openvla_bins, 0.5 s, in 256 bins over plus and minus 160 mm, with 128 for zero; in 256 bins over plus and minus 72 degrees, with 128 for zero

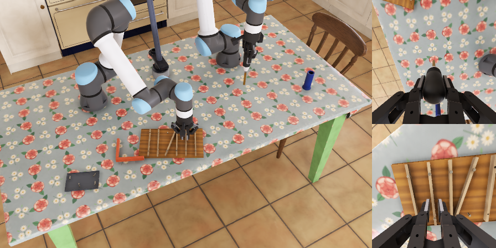R -5 54 1761, 2 70 71, -100 -6 8, 16. L 293 -320 1750, -3 69 73, -26 -71 66, 35. Camera 2151, -1 -68 -73

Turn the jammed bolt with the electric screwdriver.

112 115 123 114 166 180 78 128 128 128 128 128 128 76
